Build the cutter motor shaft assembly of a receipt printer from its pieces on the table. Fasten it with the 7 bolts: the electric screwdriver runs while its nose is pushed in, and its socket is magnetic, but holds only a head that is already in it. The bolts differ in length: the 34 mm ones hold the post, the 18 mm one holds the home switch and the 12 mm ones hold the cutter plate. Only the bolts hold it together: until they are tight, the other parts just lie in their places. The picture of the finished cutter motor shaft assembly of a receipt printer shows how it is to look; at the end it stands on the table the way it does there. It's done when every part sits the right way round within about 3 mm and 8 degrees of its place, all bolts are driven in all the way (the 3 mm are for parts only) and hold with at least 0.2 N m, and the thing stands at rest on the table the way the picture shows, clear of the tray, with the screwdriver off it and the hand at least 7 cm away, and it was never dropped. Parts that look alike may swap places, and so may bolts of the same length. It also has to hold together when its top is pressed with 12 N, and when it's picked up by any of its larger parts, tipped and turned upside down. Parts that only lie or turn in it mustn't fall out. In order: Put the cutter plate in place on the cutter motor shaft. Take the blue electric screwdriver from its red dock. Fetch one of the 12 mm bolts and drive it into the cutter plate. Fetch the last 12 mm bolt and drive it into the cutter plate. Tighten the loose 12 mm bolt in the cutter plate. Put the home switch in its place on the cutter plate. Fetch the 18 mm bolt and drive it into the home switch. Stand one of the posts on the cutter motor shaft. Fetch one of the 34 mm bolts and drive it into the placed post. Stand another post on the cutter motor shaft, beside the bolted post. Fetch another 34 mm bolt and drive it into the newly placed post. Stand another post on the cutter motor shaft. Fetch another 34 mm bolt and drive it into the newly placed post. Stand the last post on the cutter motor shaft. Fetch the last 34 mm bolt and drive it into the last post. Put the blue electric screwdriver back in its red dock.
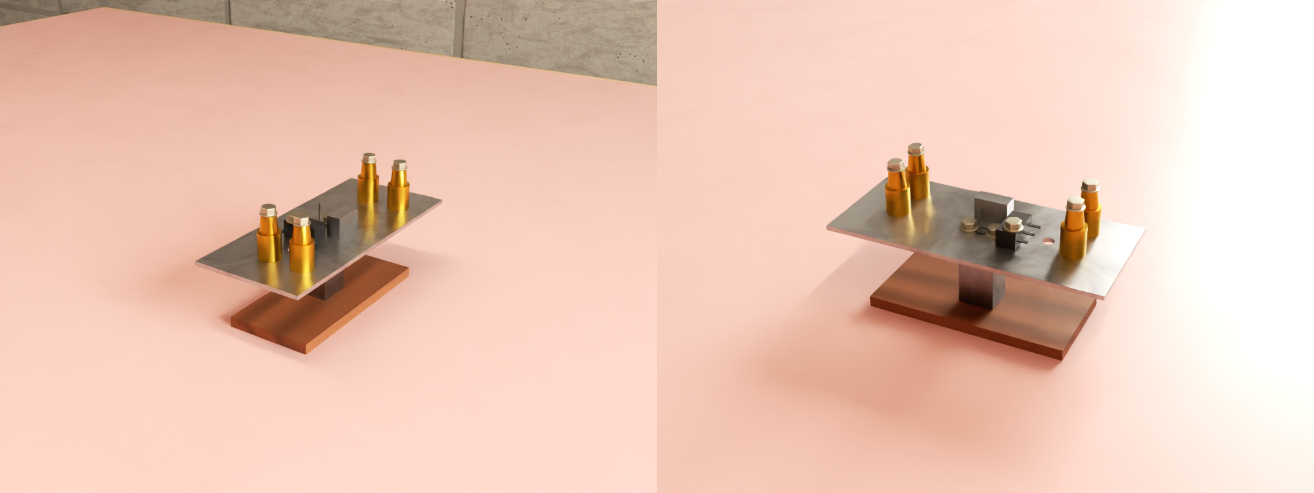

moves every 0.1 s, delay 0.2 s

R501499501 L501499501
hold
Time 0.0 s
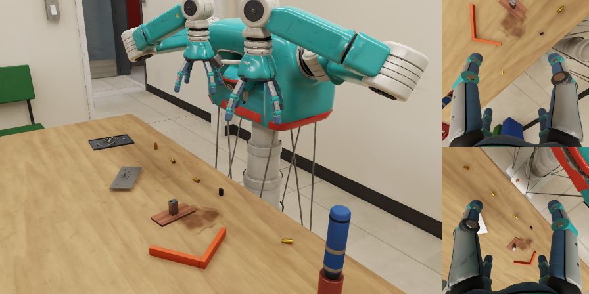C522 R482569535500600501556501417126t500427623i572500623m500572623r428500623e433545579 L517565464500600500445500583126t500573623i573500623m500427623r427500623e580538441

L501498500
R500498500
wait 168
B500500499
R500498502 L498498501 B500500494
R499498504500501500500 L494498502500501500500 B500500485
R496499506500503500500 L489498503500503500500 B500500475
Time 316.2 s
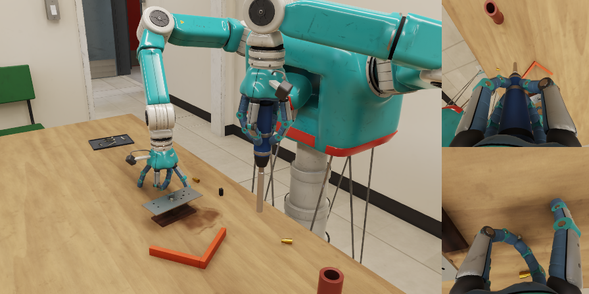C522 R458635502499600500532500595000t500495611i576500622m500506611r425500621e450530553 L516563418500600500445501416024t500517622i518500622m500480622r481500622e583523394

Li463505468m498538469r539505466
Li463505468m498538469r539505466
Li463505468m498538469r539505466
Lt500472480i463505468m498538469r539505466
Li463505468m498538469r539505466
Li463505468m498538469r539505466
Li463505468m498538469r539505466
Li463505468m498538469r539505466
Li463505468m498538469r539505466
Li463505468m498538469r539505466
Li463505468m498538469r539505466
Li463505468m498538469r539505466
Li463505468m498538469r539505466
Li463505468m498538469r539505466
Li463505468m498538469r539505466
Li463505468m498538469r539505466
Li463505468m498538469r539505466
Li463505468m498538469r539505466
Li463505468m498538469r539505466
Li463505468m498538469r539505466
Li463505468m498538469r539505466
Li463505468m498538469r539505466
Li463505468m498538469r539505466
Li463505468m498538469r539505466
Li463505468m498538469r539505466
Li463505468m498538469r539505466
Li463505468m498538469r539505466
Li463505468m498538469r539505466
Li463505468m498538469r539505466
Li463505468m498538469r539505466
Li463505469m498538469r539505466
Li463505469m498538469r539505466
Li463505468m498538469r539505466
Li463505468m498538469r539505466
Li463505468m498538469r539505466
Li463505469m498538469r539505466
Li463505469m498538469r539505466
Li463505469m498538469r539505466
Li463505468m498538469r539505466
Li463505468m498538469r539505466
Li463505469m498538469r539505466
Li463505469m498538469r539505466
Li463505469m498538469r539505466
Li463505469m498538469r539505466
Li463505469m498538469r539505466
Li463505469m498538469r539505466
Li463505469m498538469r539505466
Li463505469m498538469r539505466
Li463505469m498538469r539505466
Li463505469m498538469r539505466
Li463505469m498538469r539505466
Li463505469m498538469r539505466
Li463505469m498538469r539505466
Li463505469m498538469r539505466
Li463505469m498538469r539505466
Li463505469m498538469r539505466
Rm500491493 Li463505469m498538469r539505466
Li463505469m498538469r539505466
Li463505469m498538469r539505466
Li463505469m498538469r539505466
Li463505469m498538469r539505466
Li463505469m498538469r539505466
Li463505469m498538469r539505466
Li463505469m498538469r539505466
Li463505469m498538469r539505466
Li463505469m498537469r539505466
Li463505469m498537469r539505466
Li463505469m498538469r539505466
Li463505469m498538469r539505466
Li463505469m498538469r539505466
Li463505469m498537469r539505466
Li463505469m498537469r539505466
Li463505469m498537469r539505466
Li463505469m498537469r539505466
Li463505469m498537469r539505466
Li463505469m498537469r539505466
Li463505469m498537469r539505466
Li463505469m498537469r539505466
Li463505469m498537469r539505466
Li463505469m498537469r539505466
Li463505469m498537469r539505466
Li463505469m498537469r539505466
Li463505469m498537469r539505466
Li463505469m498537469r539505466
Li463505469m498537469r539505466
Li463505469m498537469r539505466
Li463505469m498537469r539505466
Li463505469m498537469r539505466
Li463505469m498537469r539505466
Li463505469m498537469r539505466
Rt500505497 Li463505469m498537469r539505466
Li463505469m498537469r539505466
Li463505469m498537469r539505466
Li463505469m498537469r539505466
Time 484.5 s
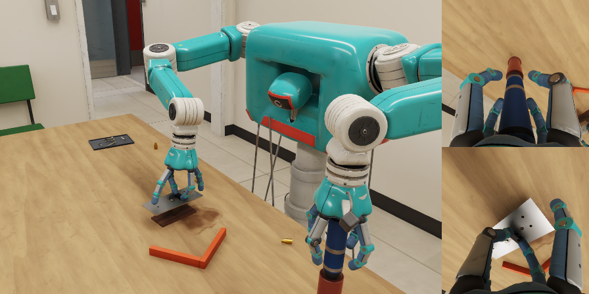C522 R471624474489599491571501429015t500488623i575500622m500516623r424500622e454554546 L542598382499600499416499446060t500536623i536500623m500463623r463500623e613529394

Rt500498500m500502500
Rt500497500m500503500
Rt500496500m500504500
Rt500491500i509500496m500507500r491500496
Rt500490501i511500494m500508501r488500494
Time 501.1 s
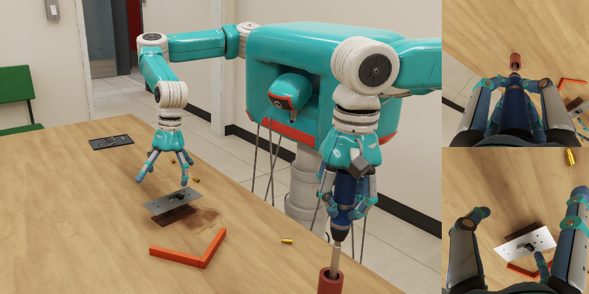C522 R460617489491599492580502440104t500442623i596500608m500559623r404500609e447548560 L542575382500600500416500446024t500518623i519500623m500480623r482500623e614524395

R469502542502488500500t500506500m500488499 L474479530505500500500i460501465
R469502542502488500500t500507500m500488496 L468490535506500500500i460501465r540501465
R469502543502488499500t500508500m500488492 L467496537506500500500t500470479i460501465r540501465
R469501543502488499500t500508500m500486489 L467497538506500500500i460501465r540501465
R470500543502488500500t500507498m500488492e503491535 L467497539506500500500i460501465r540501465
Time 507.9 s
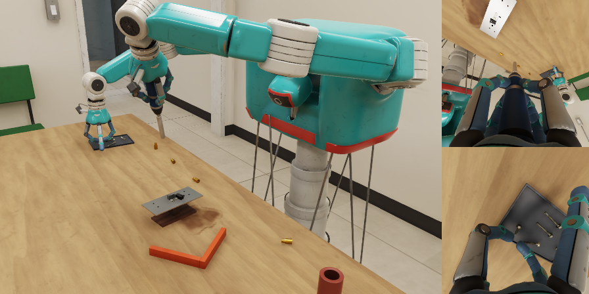C522 R391634586499600500595501530010t500488611i596500608m500512611r406500610e449550617 L458561479502586550416529454024t500518623i519500622m500481622r482500623e527526435

Li460502464r540502465
Li460502464r540502465
R500499501 Li460502464r540502465
Lt500471480i460502464r540502465
Li460502464r540502465
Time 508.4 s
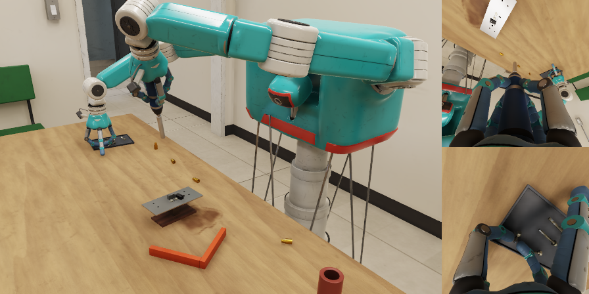C522 R391638586499600500595500530010t500488611i596500608m500512611r406500610e449553616 L458561479502586550416529454024t500518623i519500622m500481622r482500623e527526435

Li460502464r540502465
Li460502464r540502465
Li460502464r540502465
Li460502464r540502465
Li460502464r540502465
Li460502464r540502465
Li460502464r540502465
Li460502464r540502465
Li460502464r540502465
R501499500 Li460502464r540502465
R501500500 Li460502464r540502465
R501500501 Li460502464r540502465
R501500501 Li460502464r540502465
Li460502464r540502465
Li460502464r540502465
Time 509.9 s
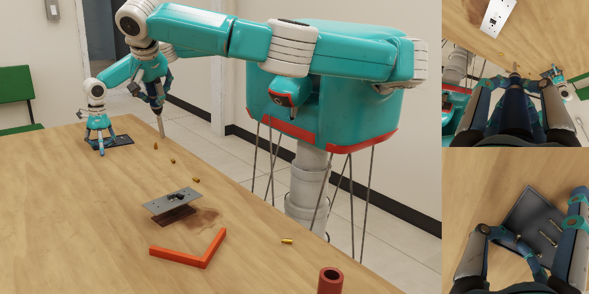C522 R390638586499600500595501530010t500488611i596500608m500512611r406500610e449553615 L458561479502586550416529454024t500518623i519500622m500481622r482500623e527526435

Li460502464r540502465
Rt500500501 Li460502464r540502465
Rm500500501 Li460502464r540502465
Li460502464r540502465
Li460502464r540503466
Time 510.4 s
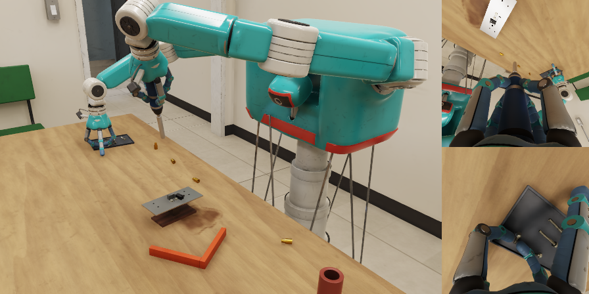C522 R390638586499600500595501530010t500488611i596500608m500512611r406500610e449553615 L458561479502586550416529454024t500518623i519500622m500481622r482500623e527526435

Li460502464r540503466
Rt500505500m500495500 Li460502464r540503466
Li460502463r540503465
Rt500505500m500495500 Li460502463r540503465
Rt500505500m500495500 Li460502464r540503466
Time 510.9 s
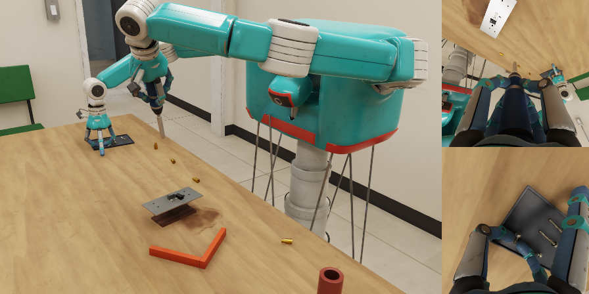C522 R390638586499600500595501530008t500489611i596500608m500511611r406500610e449553615 L458561479502586550416529454024t500518623i519500622m500481622r482500623e527526435

Rt500500501m500499500 Li460502464r540503466
Rt500501498i499500501m500497497r499500499 Li460502464r540503466
Rt500502497i495500504m500495496r501500501 Li460502464r540503466
Rr502500502 Li460502464r540503466
Rt500503498i495500504r503500502 Li460502464r540503466
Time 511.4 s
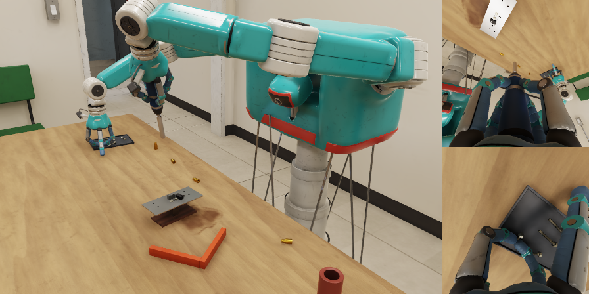C522 R390638586499600500595501530000t500494611i596500608m500507611r406500610e449553615 L458561479502586550416529454024t500518623i519500622m500481622r482500623e527526435

Rt500503499i495500504r503500502 Li460503464r540503466
Ri495500504 Li460503464r540503466
R501498501i494500504m500495497r504500503 Li460503464r540503466
R501496501i496500503r505500504 Li460503464r540503466
R500494500 Li460503464r540503466
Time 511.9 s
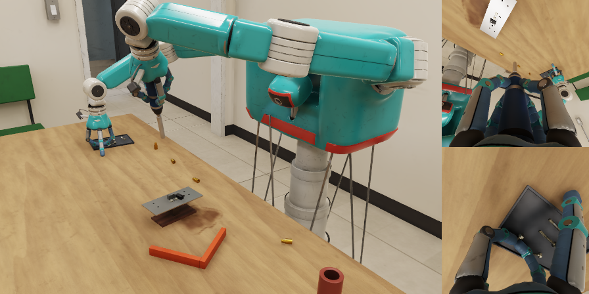C522 R391638586499600500595501530000t500494610i590500614m500506610r410500613e449553615 L458561479502586550416529454024t500518623i519500622m500481622r482500623e527526435

R500492500t500504497i497500502m500494496r503500502 Li460503464r540503466
R501490500m500493495r501500500 Li460503464r540503466
R501491500t500505497i497500502m500492495r501500500 Li460503464r540503466
R501494500t500505496i496500502m500492494r503500502 Li460503464r540503466
Ri496500502r506500503 Li460503464r540503466
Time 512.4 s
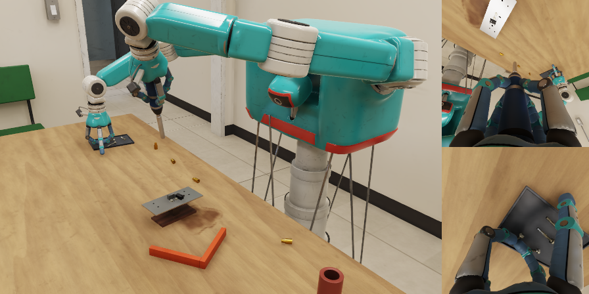C522 R390635586499600500595500530000t500494611i585500617m500506611r415500617e449551616 L458561479502586550416529454024t500518623i519500622m500481622r482500623e527526435

Ri496500502 Li460503464r540503466
Ri496500502r505500503 Li460503464r540503466
Ri496500502r505500502 Li460503464r540503466
Ri496500502r504500502 Li460503464r540503466
Ri497500501 Li460503464r540503466
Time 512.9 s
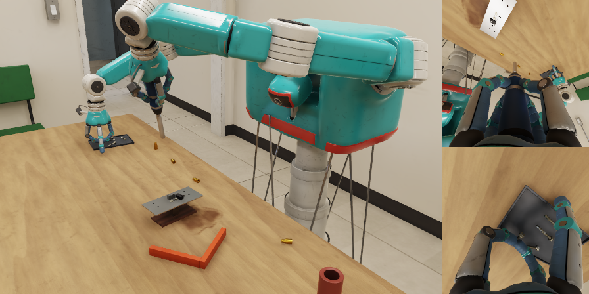C522 R391634586499600500595500530000t500494611i580500620m500506611r420500620e449551617 L458561479502586550416529454024t500518623i519500622m500481622r482500623e527526435

Li460503464r540503466
Li460503464r540503466
Li460503464m500540464r540503466
Li460503464r540503466
Li460503464r540503466
Li460503464r540503466
Li460503463r540503465
Li460503463r540503465
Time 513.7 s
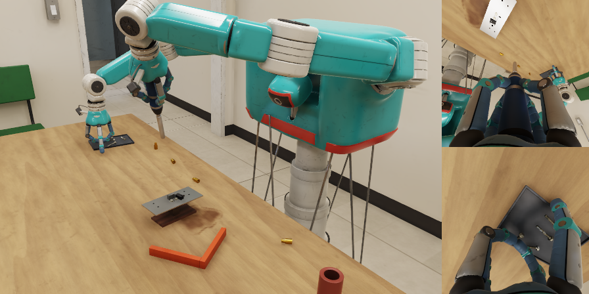C522 R391634586499600500595500530000t500494611i576500622m500506611r424500622e449551617 L458561479502586550416529454024t500518623i519500622m500481622r482500623e527526435

Li460503464r540503466
Li460503464r540503466
Li460503464r540503466
Li460503463r540503465
Li460503463r540503465
Li460503464r540503466
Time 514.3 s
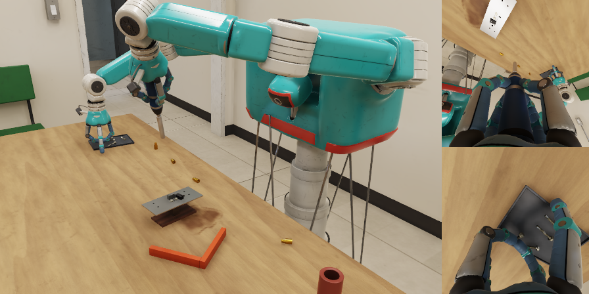C522 R391634586499600500595500530000t500494611i576500622m500506611r424500622e449551617 L458561479502586550416529454024t500518623i519500622m500481622r482500623e527526435

Li460503464r540503466
Li460503464r540503466
Li460503463r540503465
Li460503463r540503465
Li460503464r540503466
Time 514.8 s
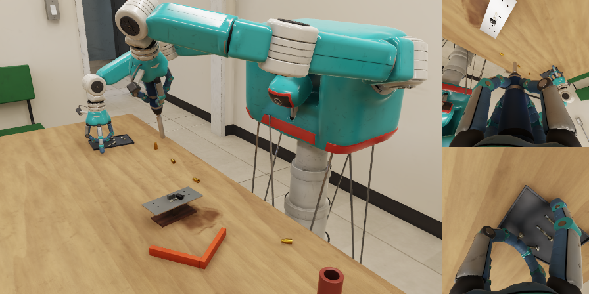C522 R391634586499600500595500530000t500495611i576500622m500506610r424500622e449551617 L458561479502586550416529454024t500518623i519500622m500481622r482500623e527526435

Li460503464r540503466
Li460503464r540503466
Li460503463r540503465
Li460503463r540503465
Li460503464r540503466
Li460503464r540503466
Rm500493495 Li460503464r540503466
Li460503463r540503465
Li460503463r540503465
Li460503464r540503466
Li460503464r540503466
Li460503464r540503466
Li460503463r540503465
Li460503463r540503465
Li460503463r540503465
Li460503464r540503466
Li460503463r540503465
Li460503463r540503465
Li460503463r540503465
Li460503463r540503465
Li460503463r540503465
Li460503463r540503465
Li460503463r540503465
Li460503463r540503465
Li460503463r540503465
Li460503463r540503465
Li460503463r540503465
R501493501 Li460503463r540503465
R501485500 Lt500470479i460503463r540503465
R502472499499502500500 Li460503463r540503465
R504461497499505500500 Li460503463r540503465
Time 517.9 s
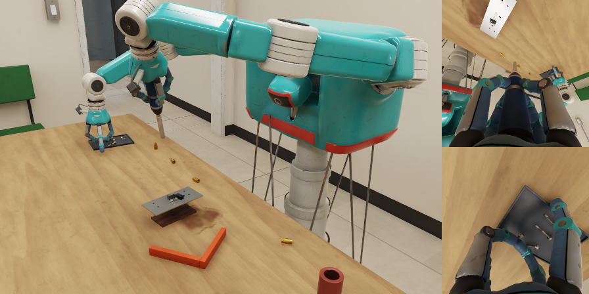C522 R391633586500600500595500530000t500495611i576500622m500506610r424500622e449550617 L458561479502586550416529454024t500518623i519500622m500481622r482500623e527526435

R509458492496513500500e505475512 Li460503463r540503465
R515462485493523499500 Li460503463r540503465e499500501
R519472481491530498500e508482513 Li460503463r540503465
R521485479491533496500 Li460503463r540504465e499503501
R520489478491533496500e507490510 Li460503463r540504465
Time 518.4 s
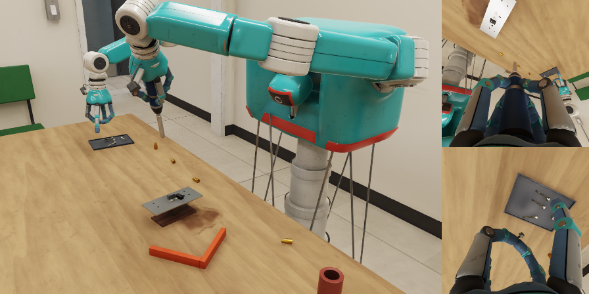C522 R395614581499600493600501504000t500495611i576500622m500506610r424500622e452540623 L459561479502586550416529454024t500518623i519500622m500481622r482500623e527526435

R524497479491533494500 Lt500470480i460503463r540504465
R522495479490533494500 Li460503463r540504465
R523500480490533492500 Li460503463r540504465
R522499479490532491500 Lt500470479i460503463r540504465
R521499479490532490500 Li460503463m500539464r540504465
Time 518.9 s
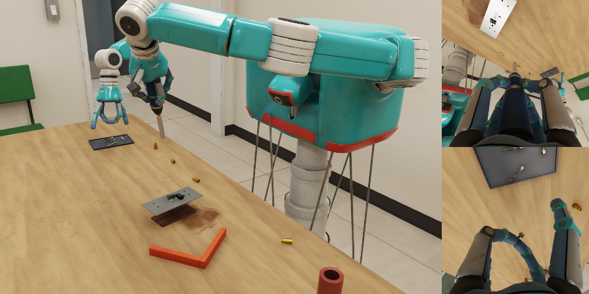C522 R407611568499597476583488446000t500495611i576500622m500506610r424500622e456535629 L458561479502586550416529454024t500518623i519500622m500481622r482500623e527526435

R521498479490532489500 Li460503463r540504465
R522498479490531488500e503496503 Li460503463r540504465
R522498479490530486500t500505496 Li460503463r540504465
R522499478490530485500 Li460503463r540504465
R522499478490530484500 Li460503463r540504465
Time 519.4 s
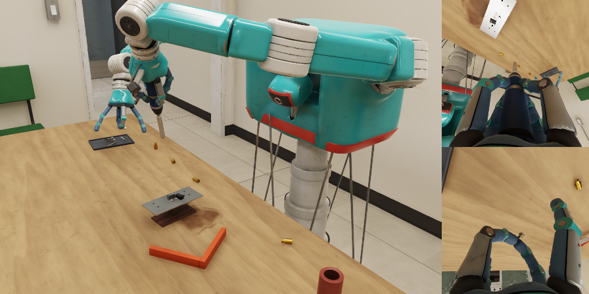C522 R418611556499591459535462414000t500495610i576500622m500506610r424500622e458534632 L458561479502586550416529454024t500518623i519500622m500481622r482500623e527526435

R522498479490529483500 Li460503463r540504465
R522498479490528483500 Li460503463r540504465
R522499479490528482500 Li460503463r540504465
R522499479490527481500 Li460503463r540504465
R522499478490526479500e496501495 Li460503463r540504465
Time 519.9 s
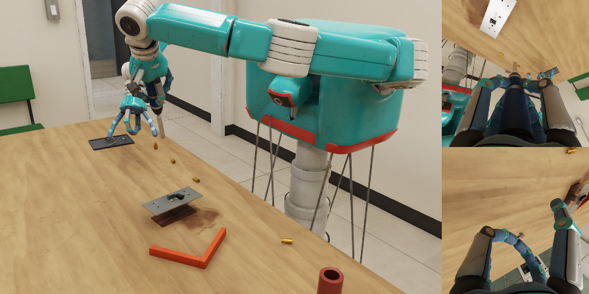C522 R429611543499583444472446421000t500495610i576500622m500506610r424500622e459534633 L458561479502586550416529454024t500518623i519500622m500481622r482500623e527526435

R522499478490525478500 Li460503463r540504465
R522498479490525478500 Li460504463r540504465
R522498480490523478500 Li460504463r540504465
R521498480490521478500e497513497 Li460504463r540504465
R521499481491520477500e500526501 Li460504463r540504465e499501501
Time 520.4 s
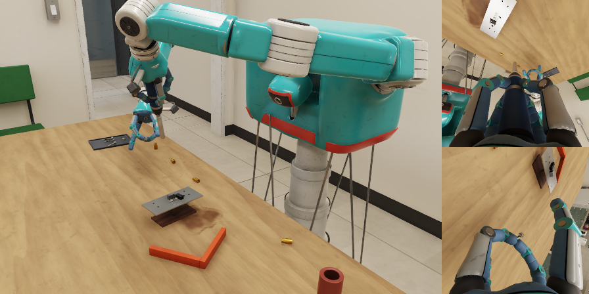C522 R440611532499571430421456457000t500495610i576500622m500506610r424500622e457536630 L458561479502586550416529454024t500518623i519500622m500481622r482500623e527526435

R521499480491521475500 Li460504463r540504465
R521498479490521474500 Li460504463r540504465
R523500478490520474500m500493496 Li460504463r540504465
R520500477490518475500 Li460504463r540504465
R514503478492513480500 Li460504463r540504465
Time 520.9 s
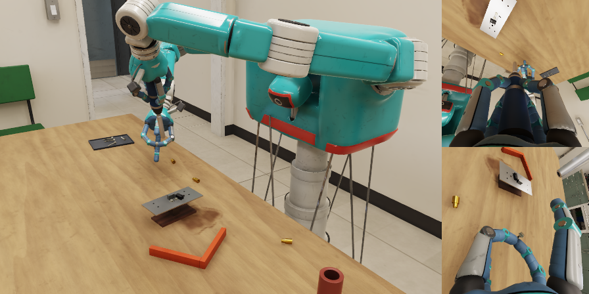C522 R452611520499558418400493496000t500495610i576500622m500506610r424500622e457550630 L458561479502586550416529454024t500518623i519500622m500481622r482500623e527526435

R509505479495509487500 Li460504463r540504465
R504505483497505494500 Li460504463r540504465
R502503489499501498500 Li460504463r540504465
Li460504463r540504465
Li460504463r540504465
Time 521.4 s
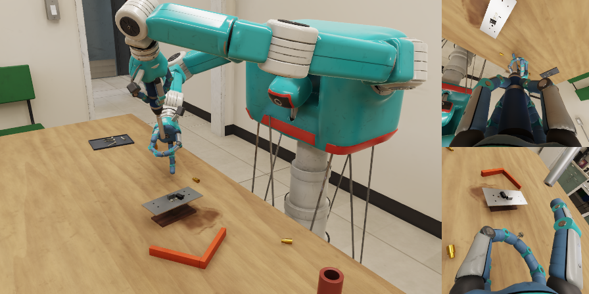C522 R457614509498549413403521514000t500495611i576500622m500505611r424500622e461573627 L458561479502586550416529454024t500518623i519500622m500481622r482500623e527527435

Li460504463r540504465
Li460504463r540504465
Li460504463m500539465r540504465
Li460504463r540504465
Li460504463r540504465
Li460504463r540504465
Li460504463r540504465
Li460504463r540504465
Li460504463r540504465
Li460504463r540504465
Li460504463r540504465
Li460504463r540504465
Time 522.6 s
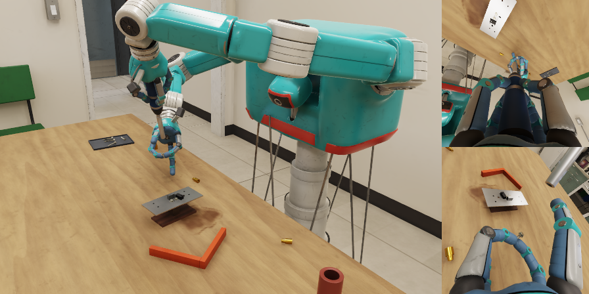C522 R457614508498549413403521513000t500495611i576500622m500505611r424500622e460574626 L458561479502586550416529454024t500518623i519500622m500481622r482500623e527527435

Li460504463r540504465
Li460504463r540504465
Li460504463r540504465
Li460504463r540504465
Li460504463r540504465
Li460504463r540504465
Li460504463r540504465
Li460504463r540504465
Li460504463r540504465
Li460504463r540504465
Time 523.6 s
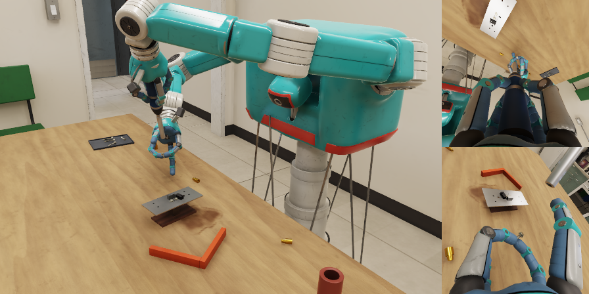C522 R457614508498549413403521513000t500495611i576500622m500505611r424500622e460574626 L458561479502586550416529454024t500518623i519500622m500481622r482500623e527527435

Li460504463r540504465
Li460504463r540504465
Li460504463r540504465
Li460504463r540504465
Li460504463r540504465
L501499502500503501500i460504463r540504465
L501504504500507504500i460504463r540504465
Rt500506495 L501510507501513507500i460504463r540504465
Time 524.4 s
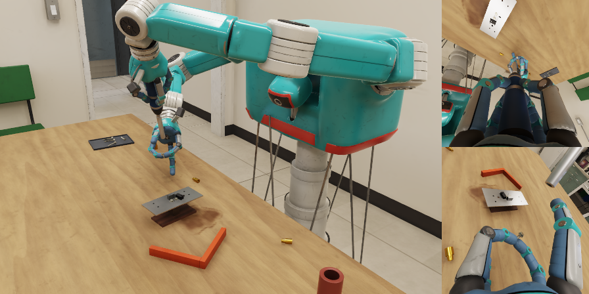C522 R457614508498549413403521513000t500495611i576500622m500505611r424500622e460574626 L458561479502586550416528454024t500518623i519500622m500481622r482500623e527527435

L501516509501519511500i460504463r540504465
L501518510500521513500i460504463r540504465
L502516509500520512500i460504463r540504465
L502512508501515509500i460504463r540504465
L501510507501509505500i460504463r540504465
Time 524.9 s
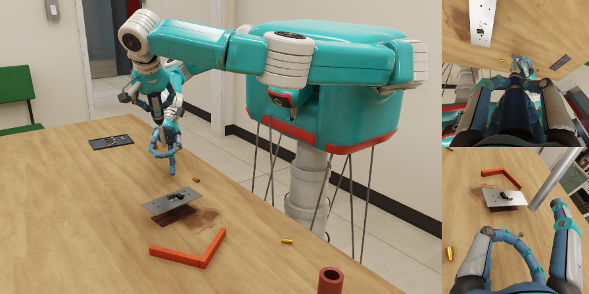C522 R457614508499549413403521513000t500495611i576500622m500505611r424500622e460574626 L458570483502586550402513482024t500518623i519500622m500481622r482500623e526532435

L501505505500504503500i460504463r540504465
L501501502i460504463r540504465
Li460504463r540504465
Li460504463r540504465
Li460504463r540504465
